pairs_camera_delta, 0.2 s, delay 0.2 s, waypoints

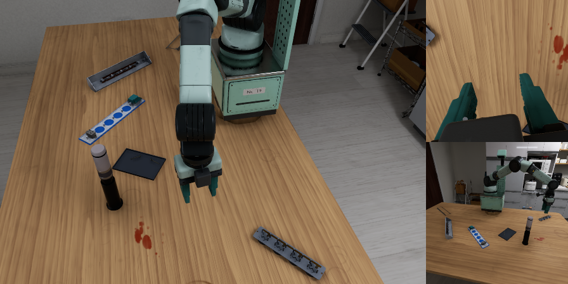R -33 119 828, 0 70 71, -95 22 -22, 53. Camera 859, 2 -72 -70

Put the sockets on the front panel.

position x=+79 y=+40 z=+26 rotation rx=-0.2 ry=-11.0 rz=-11.0
